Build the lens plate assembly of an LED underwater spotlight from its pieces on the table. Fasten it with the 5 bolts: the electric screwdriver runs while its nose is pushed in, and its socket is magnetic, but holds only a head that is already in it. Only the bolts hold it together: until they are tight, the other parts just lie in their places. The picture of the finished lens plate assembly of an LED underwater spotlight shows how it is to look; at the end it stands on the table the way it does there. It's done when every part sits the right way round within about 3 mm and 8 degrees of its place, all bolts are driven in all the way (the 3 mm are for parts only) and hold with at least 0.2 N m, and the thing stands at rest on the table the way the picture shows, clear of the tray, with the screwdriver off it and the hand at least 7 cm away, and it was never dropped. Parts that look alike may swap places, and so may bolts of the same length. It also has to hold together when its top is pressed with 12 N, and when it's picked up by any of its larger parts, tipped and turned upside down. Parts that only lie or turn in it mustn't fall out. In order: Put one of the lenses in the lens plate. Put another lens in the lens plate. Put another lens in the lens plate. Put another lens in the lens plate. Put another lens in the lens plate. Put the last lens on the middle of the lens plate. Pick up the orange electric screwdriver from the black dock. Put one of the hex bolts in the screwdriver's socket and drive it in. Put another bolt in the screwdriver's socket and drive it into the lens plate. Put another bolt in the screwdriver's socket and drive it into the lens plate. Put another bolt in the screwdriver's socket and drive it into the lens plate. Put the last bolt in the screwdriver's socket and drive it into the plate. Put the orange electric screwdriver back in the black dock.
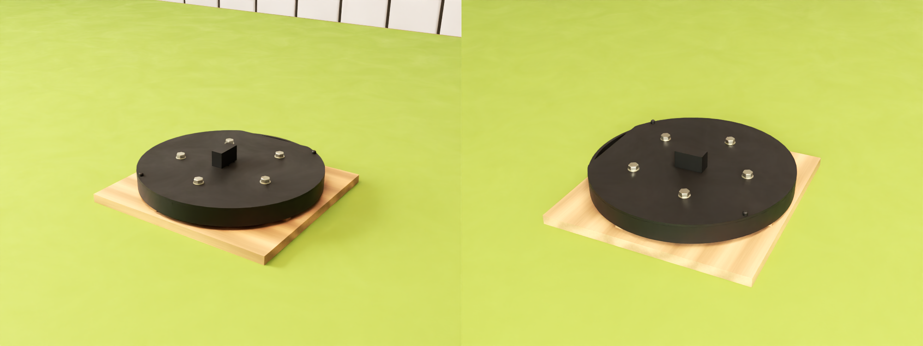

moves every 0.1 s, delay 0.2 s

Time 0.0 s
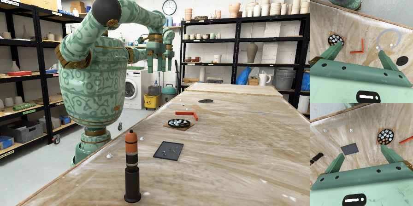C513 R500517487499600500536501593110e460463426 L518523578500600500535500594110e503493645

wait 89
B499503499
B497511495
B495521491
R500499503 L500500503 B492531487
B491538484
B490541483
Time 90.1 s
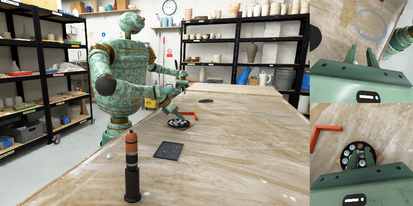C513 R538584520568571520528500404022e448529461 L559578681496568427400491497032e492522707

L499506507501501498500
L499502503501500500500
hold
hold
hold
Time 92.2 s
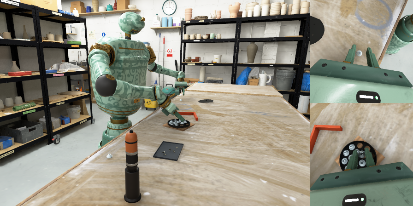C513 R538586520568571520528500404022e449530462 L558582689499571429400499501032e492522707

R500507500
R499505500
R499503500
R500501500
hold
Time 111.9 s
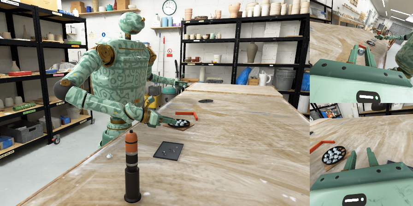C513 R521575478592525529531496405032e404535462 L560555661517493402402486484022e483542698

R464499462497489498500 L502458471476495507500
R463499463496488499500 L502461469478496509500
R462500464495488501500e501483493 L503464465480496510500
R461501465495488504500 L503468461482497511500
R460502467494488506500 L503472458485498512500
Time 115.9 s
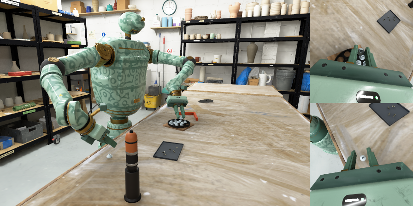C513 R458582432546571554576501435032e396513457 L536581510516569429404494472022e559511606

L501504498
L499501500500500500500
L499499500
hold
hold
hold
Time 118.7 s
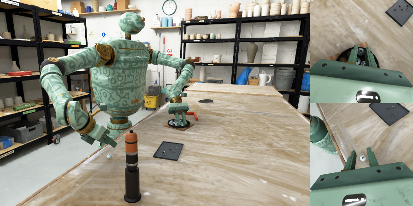C513 R458582432546571554576501435032e396513457 L538590510519571432404500472022e557516603

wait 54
L500500501500500500514
L500500501500500500503
L500501501500500500495
hold
L500500500500500500496
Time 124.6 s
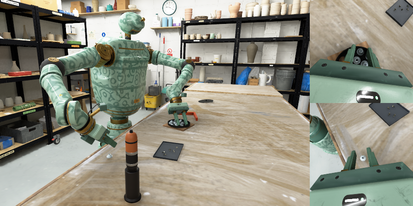C513 R458582432546571554576501435032e396513457 L538590510519570432404500472035e557516603

L500499500
L500497500
L499494500
L499491500
L499491500
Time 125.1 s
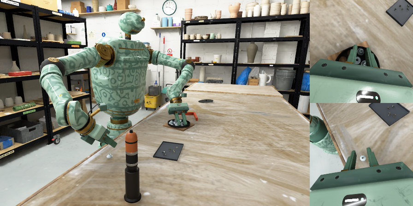C513 R458582432546571554576501435032e396513457 L538590510519571432404500472025e557516603

L500493500
hold
hold
hold
hold
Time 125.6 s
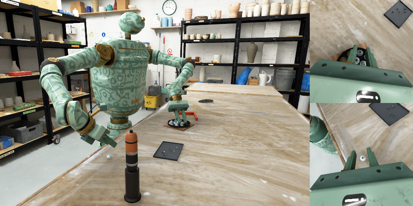C513 R458582432546571554576501435032e396513457 L538587510519571432404500472025e557514603

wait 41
R499503500
R498508500
R497515500
R496520500
R497521500
R498518500
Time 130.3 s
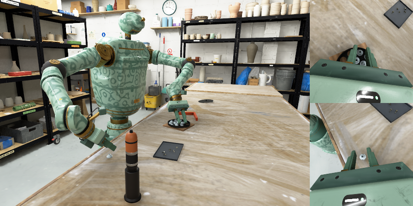C513 R458587432546571554576501435032e397515457 L538587510519571432404500472025e557514603

R499513500
R500507500
hold
hold
hold
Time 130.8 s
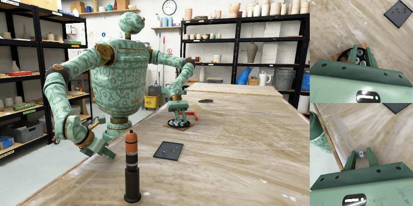C513 R457594432546570554576501435032e400520458 L538587510519571432404500472025e557514603

L500499500
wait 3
R500501500500500500495
hold
R500501500500500500495
R500501501499500501495
hold
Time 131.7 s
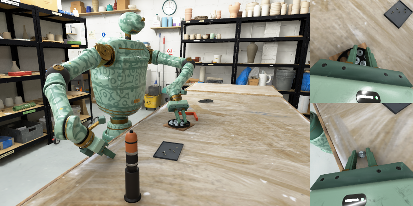C513 R457594432546570554576501435027e400520458 L538587510519571432404500472025e557514603

R500501501500500500495
hold
hold
hold
R500501501500500500495
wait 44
R500500501 L500498501499500499500
R501498501 L502495504498501499500
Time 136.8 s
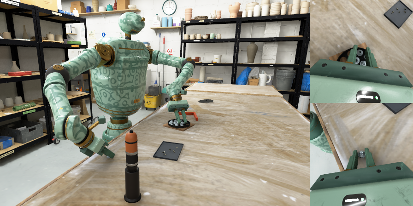C513 R457594432546571554576500435022e400520458 L538587510519571432404500472025e557514603

R506494504499501497500 L504490508494503498500
R514489507497501493500 L508484513490505496500
R523488512496503488500 L511481521486507494500
R533488517496505484500 L515479528484509493500
R540489522497507482500 L518481535485510492500
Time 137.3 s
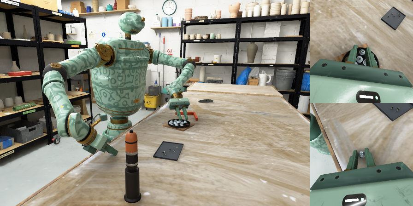C513 R461591434551569551575494434022e398518458 L540582514519562424403501477025e560515610

R543489525498508482500 L520483541487510492500
R544490528499510484500 L520485545490510492500
R543489530500511486500 L520488546493509493500
R541489531502512488500 L521490546496508494503
R540490531504512490500 L520492547498508494500
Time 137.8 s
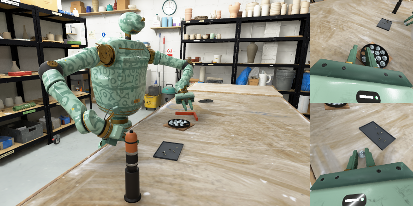C513 R483586446576552539559470425022e393516459 L550573534511541410401512493025e562518643

R540491532505512492500 L520493548500507494500
R539491534506512493500 L520495548501507494500
R538491535506512495500 L521496549502507494500
R537492535507512497500 L520498549504506494500
R537493536508512498500 L520499549505506495500
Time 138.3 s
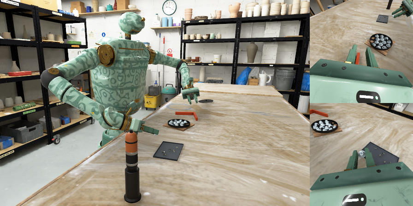C513 R504581463589537525537469412022e393523461 L561569559504539408403522506028e552516671

R537493537508511500500 L521500548506506495500
R536494538508511502500e529521502 L521501548507505495500
R536496539508511503500 L521502548508505496500
R533499541508510505500 L521504549509504496500
R532499541508509507500 L521504549510504496500
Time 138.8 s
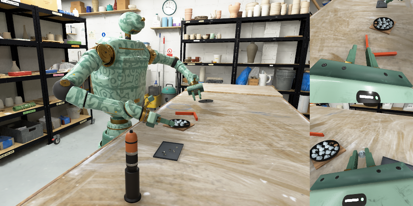C513 R524578482593534511518482403022e403535463 L573569585499549413407530518028e540511688

R530500541508509509500 L521504549511503496500
R529502542507508511500 L522505550512502497500
R525505543506507514500 L522506550512501497500
R521507544504506517500e551520525 L521506549513501497500
R515508542502504518500 L522507550514500497500
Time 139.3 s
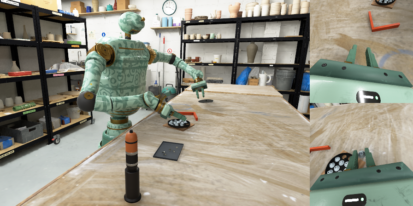C513 R541579504588547502503498400022e425549469 L584572611498565424410532530028e535504694

R510510536501503517500 L522508550515499497500
R506510526500501513500 L522508551516498497500
R504509516499500508500 L522508552517496498500
R502505507499500504500 L521509551518494498500
R500502503 L521510551520493499500
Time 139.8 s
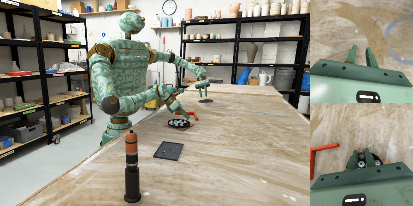C513 R548584522572569499498501400022e448556481 L596575638503583444411528536028e533502696

L521510551521490499500
L520509552522487500500
L517510549522486500500
L514511541519487501500
L511511531514490500500
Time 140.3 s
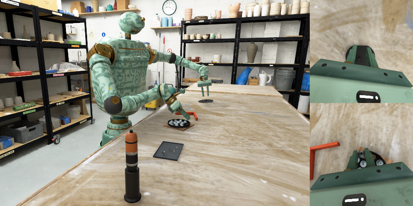C513 R548585524570571498498500400022e451556483 L607581666510597478405516528028e534503695

L508509518509494500500
L504506509505497500500
hold
hold
hold
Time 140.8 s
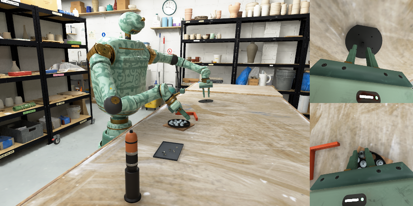C513 R548585523570571498498500400022e451556483 L611585678511599498402511518028e537506692

R500500500
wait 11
R499501499
R499505498
R499508498501501499500
R499508498
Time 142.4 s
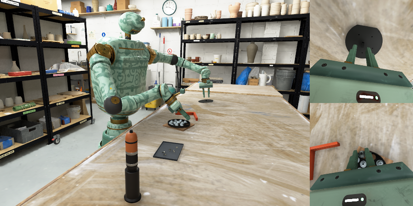C513 R548585523570571498498500400022e451556483 L611585677511599498402511519028e537506691

R499507499
R500506499
R500506500
R500504500
R500502500
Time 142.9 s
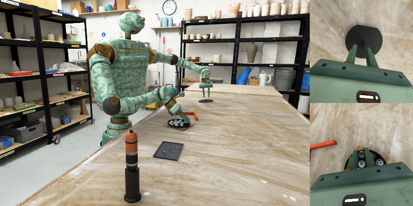C513 R548589522571571498497501400022e449557483 L611585677511599498402511519028e537506691

hold
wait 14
R499500500
R498500501
hold
hold
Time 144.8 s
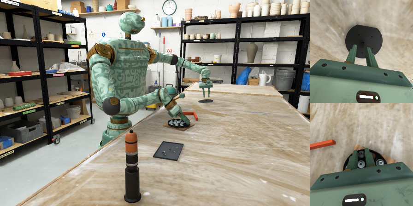C513 R548591522571571498497501400022e449557483 L611585677511599498402511519028e537506691

R500499500
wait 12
R499500500500500500514
R499500500500500500503
R499500500500500500495
R500500500
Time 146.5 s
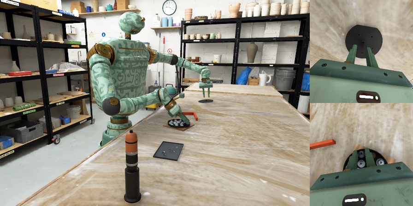C513 R548591522571570498497501400033e449557483 L611585677511599498402511519028e537506691

R500499500500500500497
hold
R500497500
R500494500
R499491500
